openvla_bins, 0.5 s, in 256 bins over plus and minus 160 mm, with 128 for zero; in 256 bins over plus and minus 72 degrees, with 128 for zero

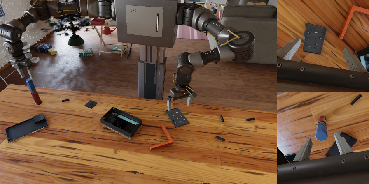R -694 -98 1224, 2 78 62, 97 13 -20, 58. L 226 79 1088, 2 79 62, -95 22 -24, 110. Base. Camera 892, -2 -78 -62

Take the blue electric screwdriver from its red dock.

126 162 156 128 124 125 135 128 128 128 128 128 128 254 128 128 128
